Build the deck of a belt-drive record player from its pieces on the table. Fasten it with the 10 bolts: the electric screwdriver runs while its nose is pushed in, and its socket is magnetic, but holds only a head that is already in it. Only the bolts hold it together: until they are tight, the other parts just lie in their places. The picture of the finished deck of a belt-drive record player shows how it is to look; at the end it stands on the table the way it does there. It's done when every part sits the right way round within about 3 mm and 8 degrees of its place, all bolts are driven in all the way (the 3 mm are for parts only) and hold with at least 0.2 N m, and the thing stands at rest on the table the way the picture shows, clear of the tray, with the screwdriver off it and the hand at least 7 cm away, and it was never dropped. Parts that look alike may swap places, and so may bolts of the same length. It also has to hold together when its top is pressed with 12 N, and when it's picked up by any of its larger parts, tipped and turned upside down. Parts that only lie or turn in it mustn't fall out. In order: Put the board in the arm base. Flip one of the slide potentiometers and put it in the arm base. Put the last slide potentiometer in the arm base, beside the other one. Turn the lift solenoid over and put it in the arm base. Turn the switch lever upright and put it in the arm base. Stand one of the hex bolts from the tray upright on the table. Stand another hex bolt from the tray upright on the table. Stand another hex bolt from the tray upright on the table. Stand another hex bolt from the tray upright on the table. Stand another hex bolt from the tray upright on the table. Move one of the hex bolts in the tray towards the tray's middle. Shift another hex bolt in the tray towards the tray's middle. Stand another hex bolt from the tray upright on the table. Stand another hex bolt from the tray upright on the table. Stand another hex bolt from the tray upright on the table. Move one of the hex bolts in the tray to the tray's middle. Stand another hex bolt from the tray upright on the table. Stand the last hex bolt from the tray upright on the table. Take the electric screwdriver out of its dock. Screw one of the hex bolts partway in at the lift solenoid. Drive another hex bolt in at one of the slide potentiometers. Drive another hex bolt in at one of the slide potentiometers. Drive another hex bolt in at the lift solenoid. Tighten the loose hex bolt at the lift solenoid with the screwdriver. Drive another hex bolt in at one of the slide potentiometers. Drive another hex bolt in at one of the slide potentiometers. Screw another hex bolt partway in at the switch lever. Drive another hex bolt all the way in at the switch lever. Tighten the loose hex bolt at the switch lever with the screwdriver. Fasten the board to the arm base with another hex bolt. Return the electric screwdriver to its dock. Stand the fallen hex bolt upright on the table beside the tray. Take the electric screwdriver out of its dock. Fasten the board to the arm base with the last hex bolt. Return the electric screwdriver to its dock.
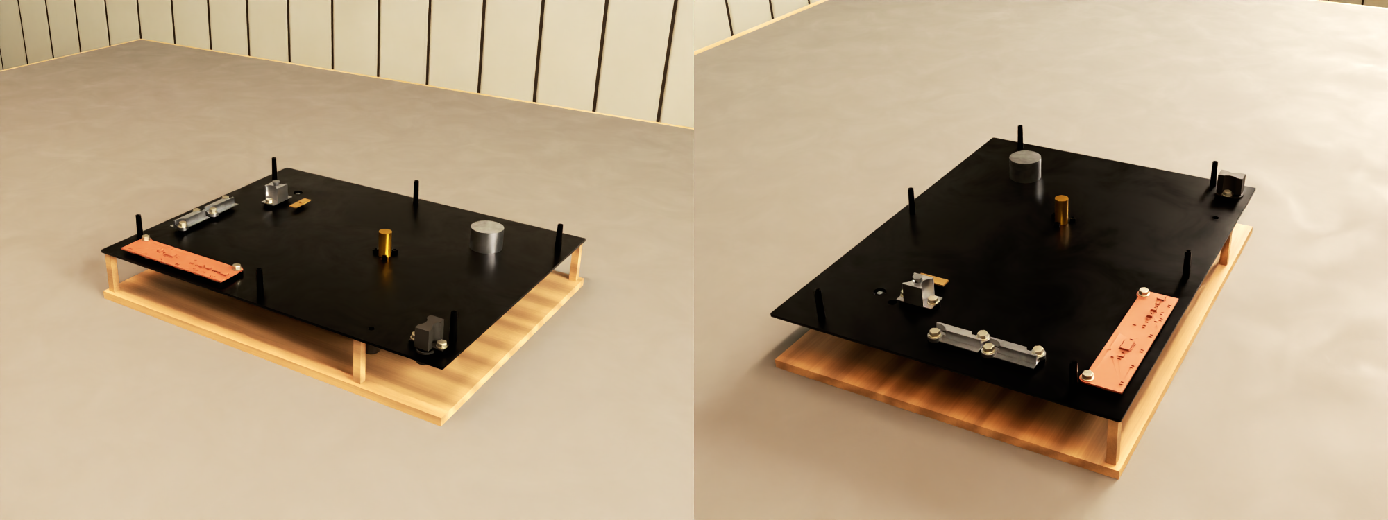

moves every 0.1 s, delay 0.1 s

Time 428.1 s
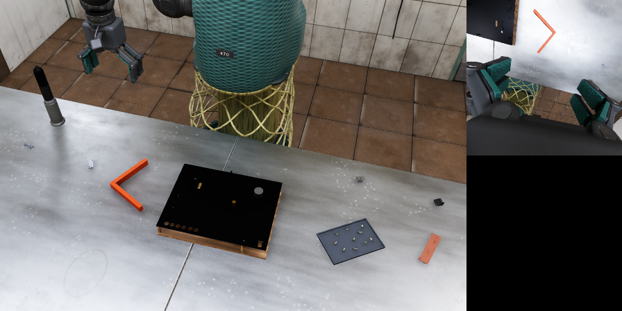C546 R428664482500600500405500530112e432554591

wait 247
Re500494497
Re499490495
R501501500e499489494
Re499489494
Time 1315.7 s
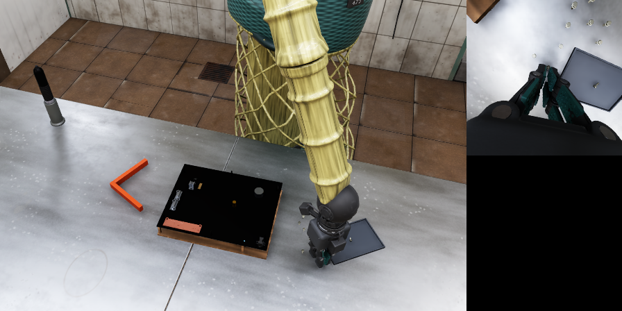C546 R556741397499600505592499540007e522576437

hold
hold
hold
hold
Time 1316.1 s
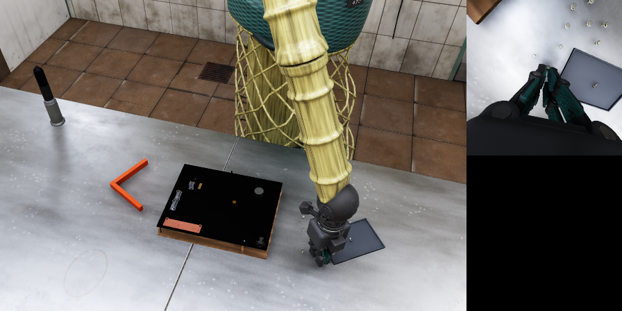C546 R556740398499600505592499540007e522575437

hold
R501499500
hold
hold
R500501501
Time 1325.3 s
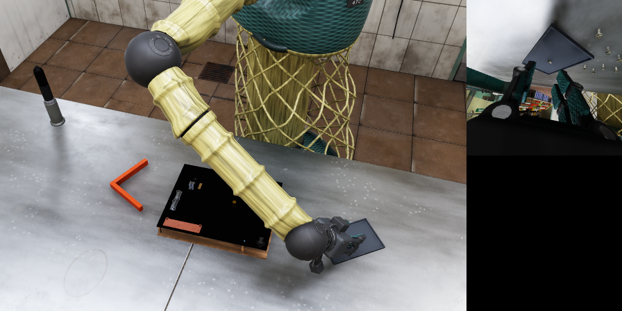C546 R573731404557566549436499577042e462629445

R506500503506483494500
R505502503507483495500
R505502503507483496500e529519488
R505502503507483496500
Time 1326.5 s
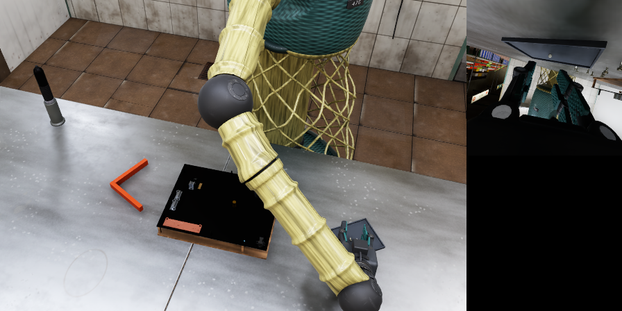C546 R578733407519539590402499521042e499646431

hold
hold
hold
hold
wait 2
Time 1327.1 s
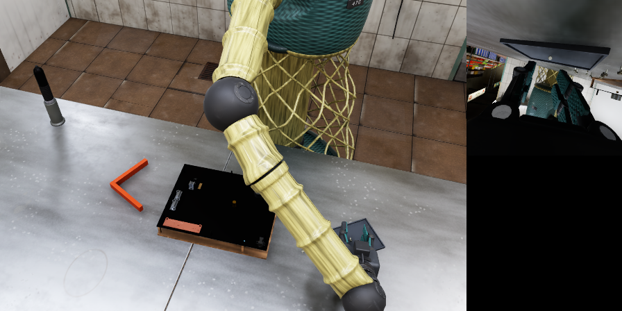C546 R578734407517538591402499519042e502647431

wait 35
R500500501500500500472
R500501501501499499500
R501502502503499499500
R502503503505499499500
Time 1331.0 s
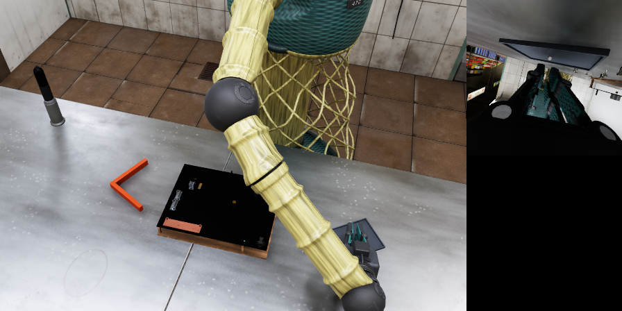C546 R578734407516537592402500518015e502648431

R501504503505498499500
R500504503504498500500
R500503503504499500500
R501503503
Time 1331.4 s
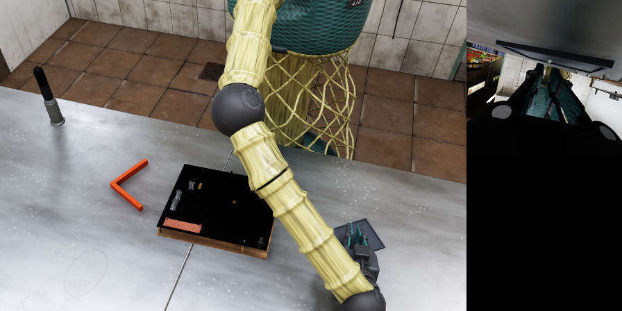C546 R578736408515530594401499516014e505652431

R501504502
R501503502
R501503502
R500502501
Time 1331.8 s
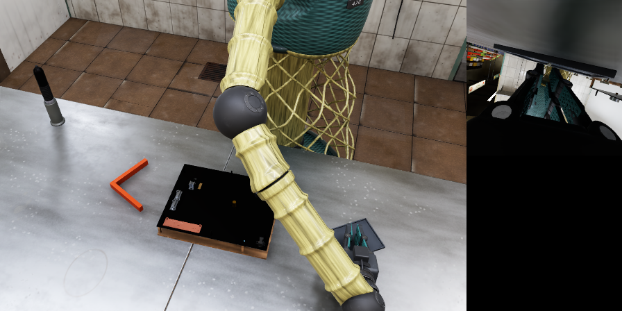C546 R579738409515529595401499516014e507653431

R500502500
R500502500
R500502501
R500502501
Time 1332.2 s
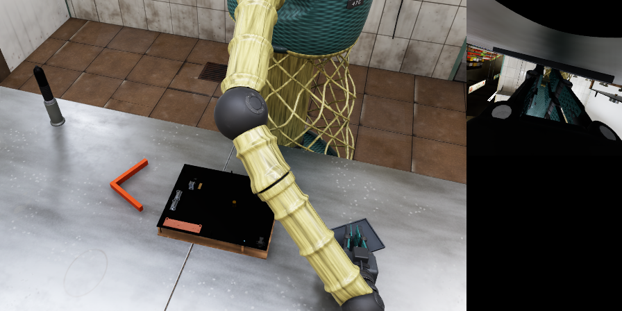C546 R578739409515529595401499516014e507654431

hold
R500499501
hold
hold
hold
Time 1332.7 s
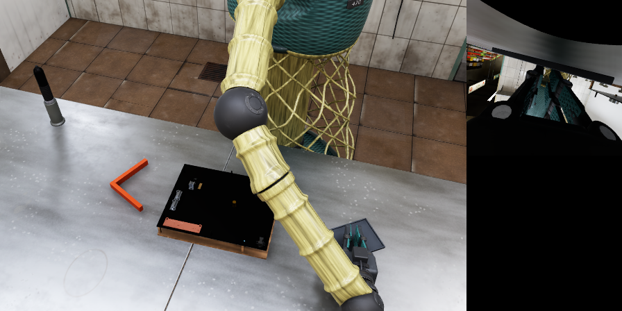C546 R578739409515529595401499516014e507654431

hold
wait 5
R500500499501500500500
R500499498501499499494
hold
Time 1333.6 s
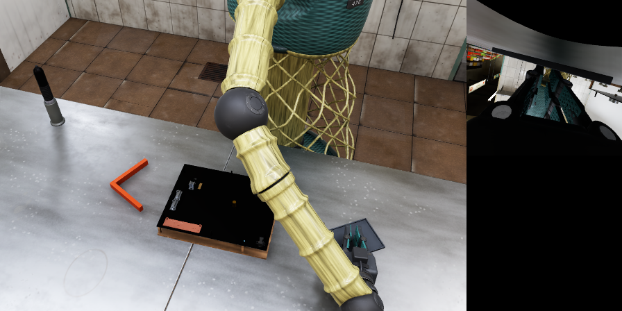C546 R578739409515528595401499515014e507654431

R501499500500500500500
hold
hold
R500500500
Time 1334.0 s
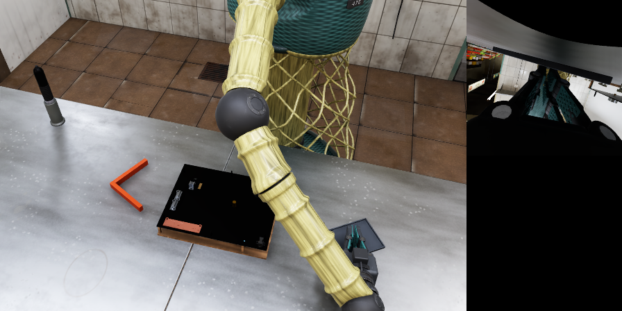C546 R578739409514528595401500515007e508655431

hold
hold
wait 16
R500498501
R500496501
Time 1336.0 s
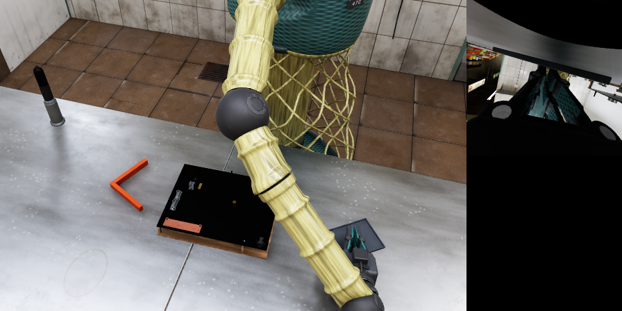C546 R578739408514528595401500515007e508655431

R500493500
R500489501
R500486502498500500500
R500483503496501501500
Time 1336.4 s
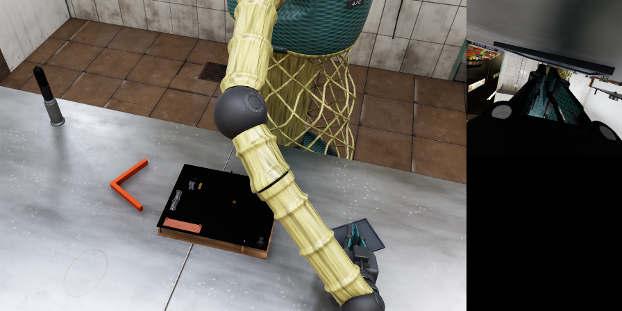C546 R578736409514528595401500515007e506653431

R499482504493502501500
R498483506488504502500
R498487509484504503500
R497490511482504503500
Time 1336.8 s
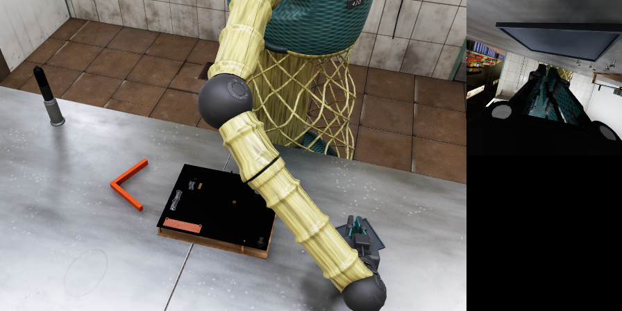C546 R578729410517538591402500518007e497644432

R497493511482505504500
R497495511482505504500
R497496510482505504500
R497497510483505505500
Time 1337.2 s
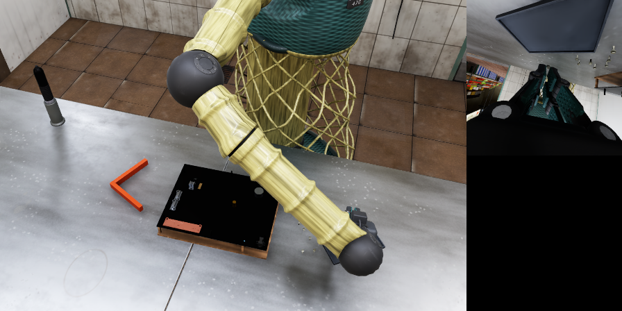C546 R576726415519562576403500524007e482632435

R497498510483505506500
R497500511483505506500
R497501511483505506500
R497501511483504506500
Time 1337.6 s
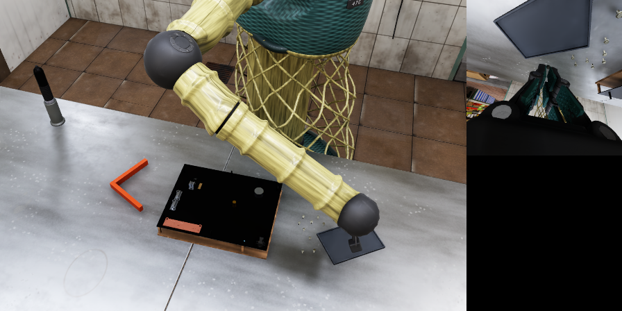C546 R575726419518580557405499532007e472624439

R497502510483504506500
R497504510483505506500
R497505510483505507500
R497507510483504508500
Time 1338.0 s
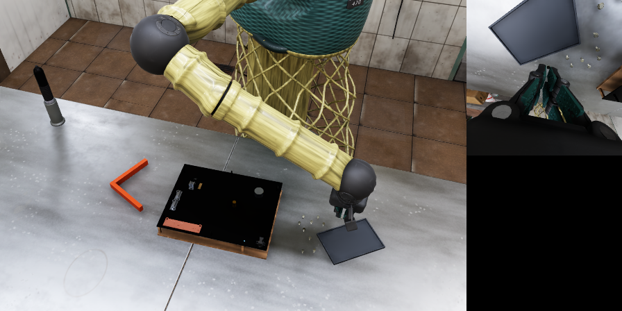C546 R574727423513593533408499538007e467617443

R497509510484504508500
R497511510484504507500
R497513510486504507500
R498513508489503506500
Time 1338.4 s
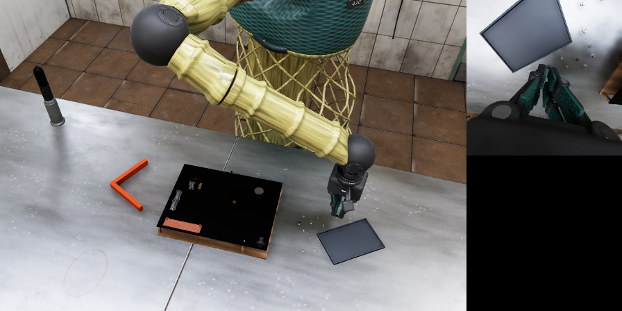C546 R572731427504599509410499544007e468613442

R499513506493502504500
R499512504495501502500
R499510503497501501500
hold
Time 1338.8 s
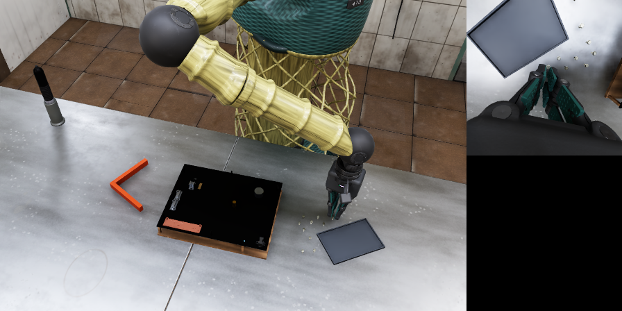C546 R571737430498600497412499547007e473612440

hold
hold
hold
hold
hold
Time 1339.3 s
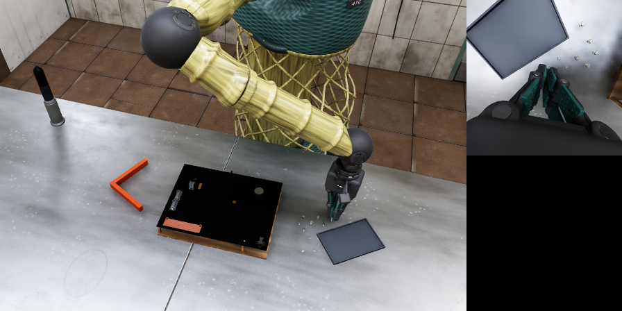C546 R571738430498600496412500548007e473613440

hold
R500501500
R500503499
R500504499
R500504500
R500504500
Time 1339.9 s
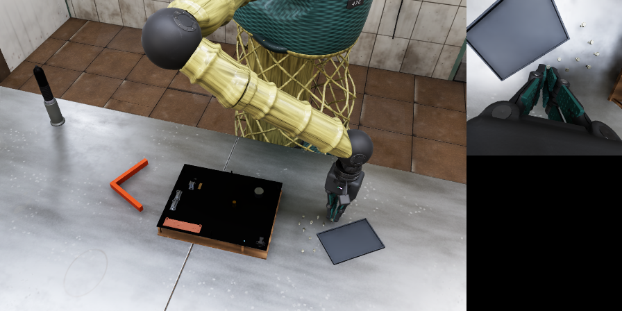C546 R571739430498600496412500548007e474613439

R500503500
hold
R501501500
hold
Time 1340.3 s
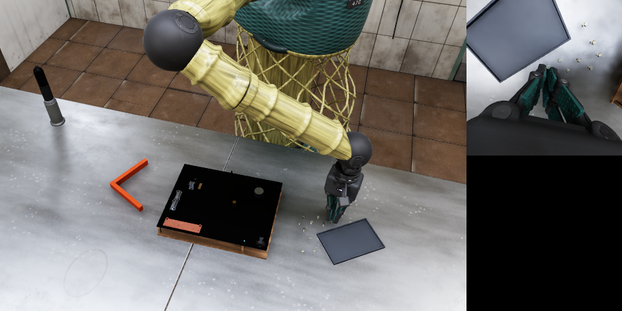C546 R571741430497600496412500548007e474614439

R500500500
R500500500
hold
R500501501
R500500500
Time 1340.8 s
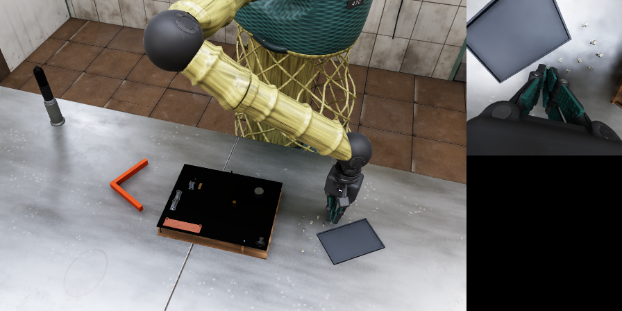C546 R571741430497600496412500548007e475614439

hold
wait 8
R500499500
hold
hold
